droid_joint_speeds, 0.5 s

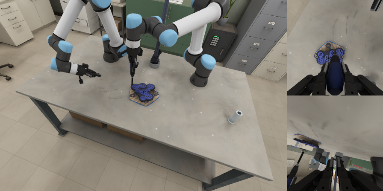R joints -27 19 116 76 67 -5, 412 -343 90, -53 70 -49, -66 -69 -28, 8. L joints 40 13 89 103 89 -9, 417 -61 255, 0 -1 -100, -76 -65 1, 30. Camera 1088 195 796, -65 -16 -75, -32 95 7

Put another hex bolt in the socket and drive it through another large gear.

[-0.45, -0.30, 0.16, 0.39, 0.28, -0.37, 0.89, -0.24, -0.14, 0.23, 0.08, 0.01, 0.43, 0.77]
